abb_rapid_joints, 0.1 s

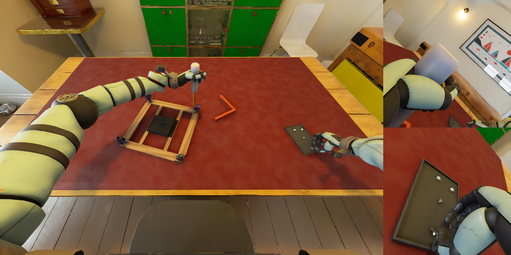R joints -17 73 12 103 75 -50 31, 405 -542 24, -1 -1 -100, 99 -14 -1, 1, tips 15 29 91, 15 50 92, 6 36 62. L joints 83 33 -80 55 -3 62 140, 583 -58 230, -60 -80 5, -80 60 -4, 0, tips 30 -55 86, 17 -30 59, 5 -29 58. Torso joints 193. Base. Head 0 46. Camera 169 -2 539, 55 0 -84, 0 -100 0
T_ROB_R: MoveAbsJ [-16.6,73.1,12.3,102.8,75.4,-50.3,30.9], vmax, fine, tool0;
T_ROB_R: g_MoveTo 1.4;
T_ROB_R: Set_thumb [14.6,29.0,90.8];
T_ROB_R: Set_index [15.0,50.0,92.1];
T_ROB_R: Set_middle [5.7,36.1,62.0];
T_ROB_L: MoveAbsJ [83.2,32.6,-79.6,55.1,-3.3,62.2,140.1], vmax, fine, tool0;
T_ROB_L: g_MoveTo 0.0;
T_ROB_L: Set_thumb [30.2,-54.8,85.6];
T_ROB_L: Set_index [16.7,-30.1,59.3];
T_ROB_L: Set_middle [4.8,-29.2,58.5];
Set_torso [193.3];
Set_base [0.0,0.0,0.0];
Set_head [-0.1,46.0];

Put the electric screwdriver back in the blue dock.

T_ROB_R: MoveAbsJ [-16.7,73.1,12.4,102.9,75.3,-50.3,30.9], vmax, fine, tool0;
T_ROB_R: Set_thumb [14.7,29.1,90.8];
T_ROB_R: Set_index [14.9,50.0,92.1];
T_ROB_R: Set_middle [5.7,36.1,62.2];
T_ROB_L: MoveAbsJ [84.3,34.1,-79.5,57.4,-2.8,60.7,141.5], vmax, fine, tool0;
T_ROB_L: Set_thumb [28.9,-59.5,82.5];
T_ROB_L: Set_index [17.7,-37.2,45.4];
T_ROB_L: Set_middle [4.9,-39.2,46.4];
Set_head [-0.3,45.9];
